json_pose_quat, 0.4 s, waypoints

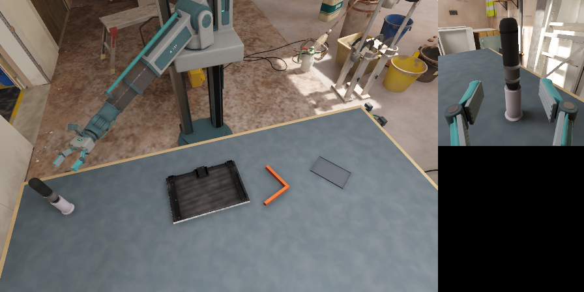R 534 -633 156, 86 -51 2, -51 -86 1, 70. Base. Camera 1177 -179 909, -59 14 -79, 27 96 -3
{"arm": {"position": [0.534, -0.633, 0.156], "rotation": [0.189, 0.677, -0.182, 0.688], "gripper": 0.070}, "base": [0.000, 0.000, 0.000]}

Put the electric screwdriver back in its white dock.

{"done": true}
